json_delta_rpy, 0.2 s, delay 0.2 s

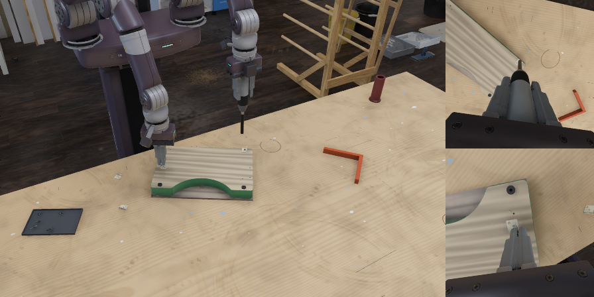R 459 -89 87, 0 -1 -100, -51 -86 0, 1. L 471 190 252, 0 0 -100, 0 100 0, 32. Base. Camera 1415 -361 899, -70 35 -62, 46 89 -1

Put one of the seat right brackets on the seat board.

{"right": {"position": {"x": 1.5, "y": -1.0, "z": -2.9}, "rotation": {"roll": 0.2, "pitch": 0.5, "yaw": 0.0}, "grip": 0.00}, "left": {"grip": 0.24}}
